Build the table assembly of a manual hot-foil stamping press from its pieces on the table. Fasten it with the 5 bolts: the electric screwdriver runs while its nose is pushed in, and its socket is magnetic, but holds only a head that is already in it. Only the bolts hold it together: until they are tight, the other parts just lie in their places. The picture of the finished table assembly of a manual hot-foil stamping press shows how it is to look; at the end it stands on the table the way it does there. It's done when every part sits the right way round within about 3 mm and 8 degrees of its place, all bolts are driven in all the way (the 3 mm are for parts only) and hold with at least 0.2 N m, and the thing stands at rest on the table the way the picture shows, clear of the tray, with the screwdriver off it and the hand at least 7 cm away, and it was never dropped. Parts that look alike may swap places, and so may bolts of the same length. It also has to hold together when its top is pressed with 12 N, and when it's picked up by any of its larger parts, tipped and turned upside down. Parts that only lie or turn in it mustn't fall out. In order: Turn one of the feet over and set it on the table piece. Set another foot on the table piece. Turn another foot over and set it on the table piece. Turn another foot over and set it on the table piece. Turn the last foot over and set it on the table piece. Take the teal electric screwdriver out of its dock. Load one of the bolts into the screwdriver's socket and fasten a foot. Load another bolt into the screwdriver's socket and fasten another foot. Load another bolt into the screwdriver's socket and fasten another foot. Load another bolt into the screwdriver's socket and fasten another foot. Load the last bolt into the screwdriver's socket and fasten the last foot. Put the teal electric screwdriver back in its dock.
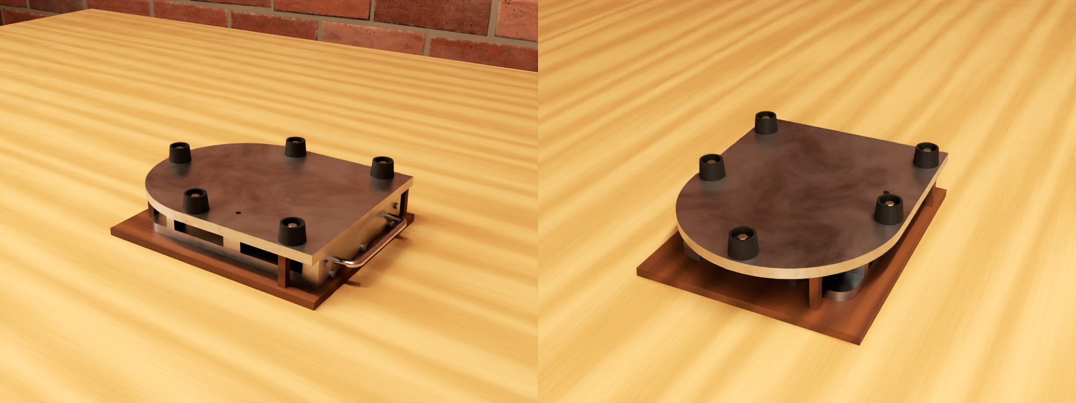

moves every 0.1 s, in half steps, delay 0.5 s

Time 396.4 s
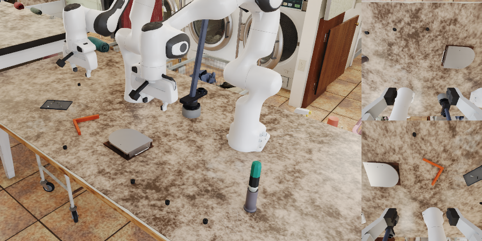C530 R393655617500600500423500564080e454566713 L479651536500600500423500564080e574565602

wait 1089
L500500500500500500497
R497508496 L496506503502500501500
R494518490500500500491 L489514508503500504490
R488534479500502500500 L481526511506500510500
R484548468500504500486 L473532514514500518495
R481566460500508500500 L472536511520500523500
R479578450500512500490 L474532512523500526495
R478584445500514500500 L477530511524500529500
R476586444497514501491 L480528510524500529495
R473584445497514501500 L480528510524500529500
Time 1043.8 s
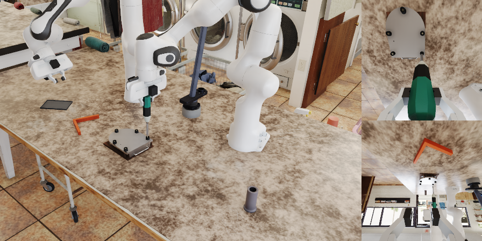C530 R359675641555570455564500577030e420568702 L467675587499600501569500572033e570566603

hold
hold
hold
hold
hold
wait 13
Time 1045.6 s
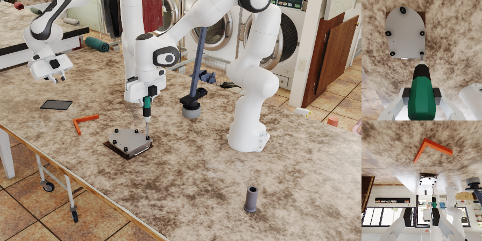C530 R359675641555570455564500577030e420568702 L467675587499600501569500572033e570566603

hold
hold
hold
hold
hold
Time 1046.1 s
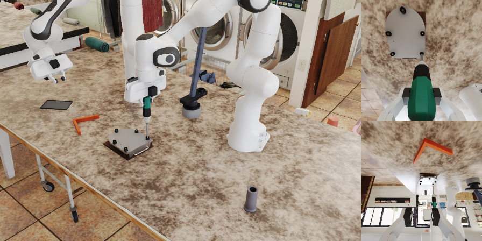C530 R359675641555570455564500577030e420568702 L467675587499600501569500572033e570566603

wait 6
L502500501
L502502501
L501500503
L501500503
L501502503
hold
L500502500
L500502500
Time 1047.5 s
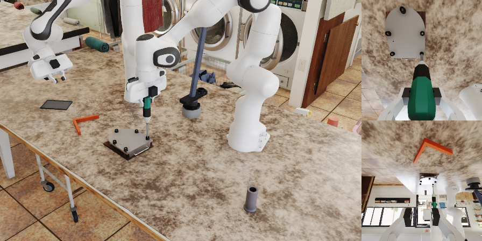C530 R359675641555570455564500577030e420568702 L467676587499600501569500572033e570566603

L501502503
hold
hold
hold
hold
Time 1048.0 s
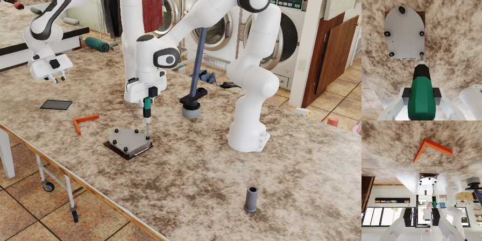C530 R359675641555570455564500577030e420568702 L467677587499600501569500572033e569566602

hold
hold
hold
hold
hold
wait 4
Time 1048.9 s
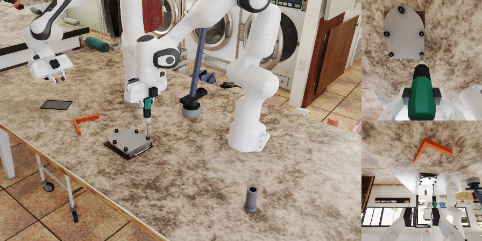C530 R359675641555570455564500577030e420568702 L467677588499600501569500572033e569566602

hold
hold
hold
hold
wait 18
L498500499
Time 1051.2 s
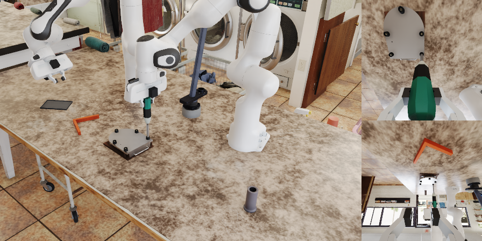C530 R359675641555570455564500577030e420568702 L467677588499600501569500572033e569566602

L498504499
L500508500
hold
L500508500
hold
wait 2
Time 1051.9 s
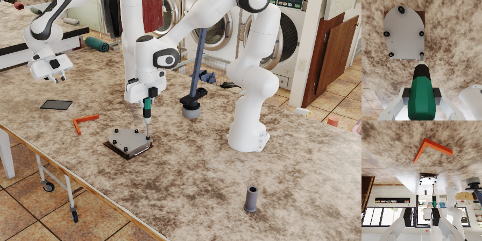C530 R359675641555570455564500577030e420568702 L467677588499600501569500572033e568566602

L502508501
hold
hold
hold
hold
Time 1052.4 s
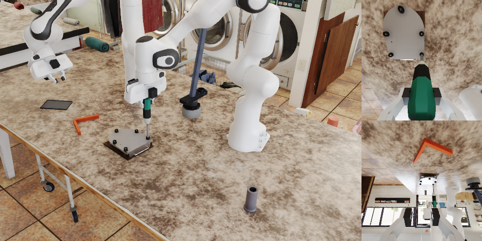C530 R359675641555570455564500577030e420568702 L467678588499600501569500572033e568566602

L500508500
hold
hold
hold
L502508501
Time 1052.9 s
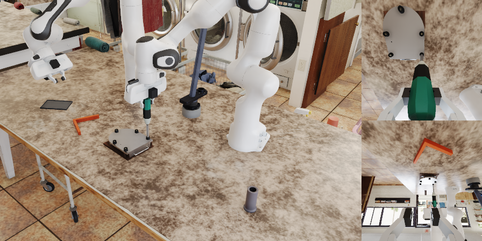C530 R359675641555570454564500577030e420568702 L467678588499600501569500572033e568566602

hold
hold
hold
hold
L500508500
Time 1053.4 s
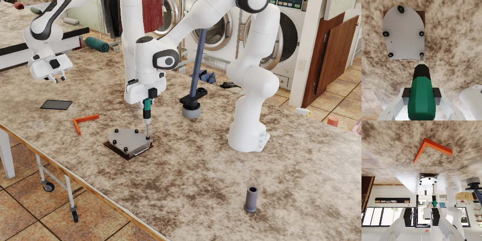C530 R359675641555570455564500577030e420568702 L467678588499600501569500572033e568566601

hold
hold
hold
L502508501
hold
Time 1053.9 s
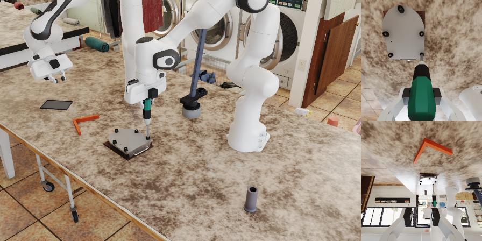C530 R359675641555570454564500577030e420568702 L467678588499600501569500572033e568566601

hold
hold
hold
hold
L502508501
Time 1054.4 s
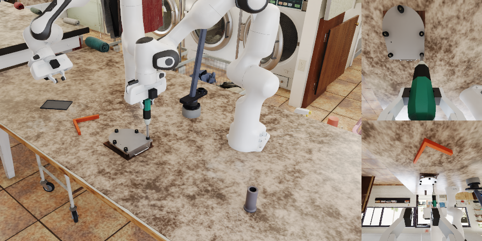C530 R359675641555570455564500577030e420568702 L467679588499600501569500572033e567566601

hold
hold
hold
L500508500
hold
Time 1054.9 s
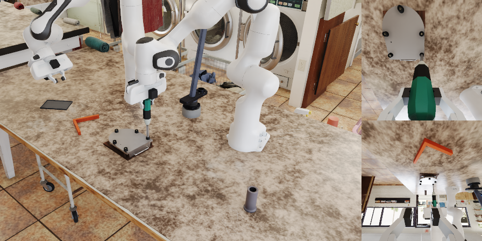C530 R359675641555570455564500577030e420568702 L467679588499600501569500572033e567566601

hold
hold
hold
hold
L502508501
